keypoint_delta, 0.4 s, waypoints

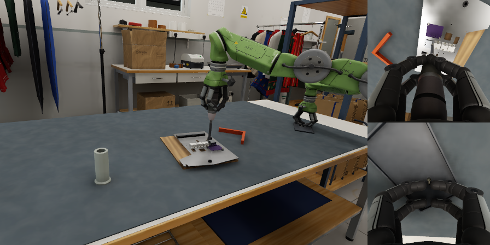R 722 401 1268, 1 100 2, -61 -1 79, 6, tips 19 -11 130, 18 11 131, -18 10 130, -18 -11 131. L 132 224 893, 0 99 12, -85 6 -52, 0, tips 22 3 141, 18 -9 143, -18 -8 143, -18 18 146. Base. Camera 404, 2 31 95, 100 -6 0

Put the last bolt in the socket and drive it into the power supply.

R496502498500501505505501497t500501500i500500500m500500500r500500500 L500498500501501499501501499t496494496i500521488m500520488r500471486 B500500500
